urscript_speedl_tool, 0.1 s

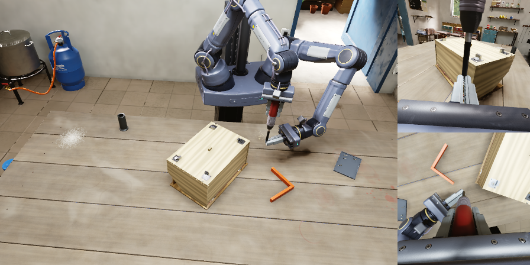R 300 711 905, 0 100 1, -97 0 25, 32. L 310 877 908, -95 17 -26, -26 -1 96, 2. Base. Camera 1033, 1 67 74, 100 -1 0

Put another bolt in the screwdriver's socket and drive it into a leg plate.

speedl(in_tool([0.000, 0.001, -0.013, 0.00, 0.00, 0.00]), a=5) # right
rq_move(205) # right
speedl(in_tool([0.000, 0.000, 0.000, 0.00, 0.00, 0.00]), a=5) # left
rq_move(255) # left
set_base([0.000, 0.000, 0.00])
